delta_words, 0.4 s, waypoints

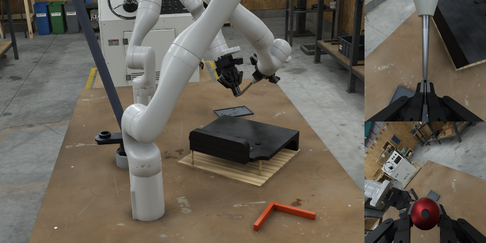R 276 570 1823, 0 45 89, 67 66 -34, 37. L 190 683 1944, 33 84 -42, -79 0 -61, 2. Camera 814, -2 38 92, 100 4 0

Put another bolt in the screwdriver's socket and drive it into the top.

R left 1 away 1 tipaway 0 close 10 L right 1 down 1 near 2 tipaway 1 ccw 2 tipright 2 close 1
